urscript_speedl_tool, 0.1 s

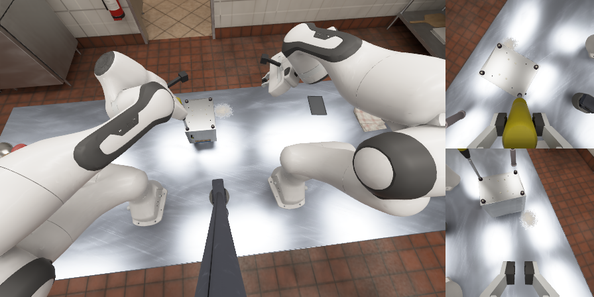R 185 558 555, -64 76 10, 15 0 99, 12. L -176 532 420, 38 88 28, 60 0 -80, 32. Camera 889, 0 92 39, 100 0 0

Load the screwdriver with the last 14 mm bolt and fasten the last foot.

speedl(in_tool([0.000, 0.000, 0.000, 0.00, 0.00, 0.00]), a=5) # right
rq_move(218) # right
speedl(in_tool([0.000, 0.000, 0.000, 0.00, 0.00, 0.00]), a=5) # left
rq_move(255) # left
